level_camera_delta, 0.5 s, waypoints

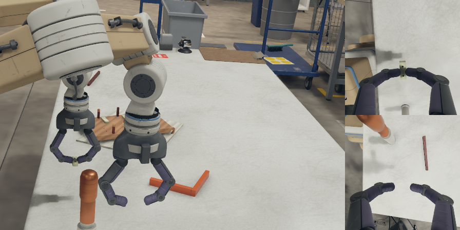R -17 518 882, 0 100 0, 96 0 28, 30, tips 0 -24 130, 0 23 131. L -185 641 1268, 0 100 0, 97 0 23, 8, tips 0 14 130, 0 -11 130. Base. Camera 739, 3 36 93, 100 -9 0

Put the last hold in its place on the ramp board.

R500500501500500500501t500500500i500500500 L517505684500487499492t500495497i500507497 B500500500
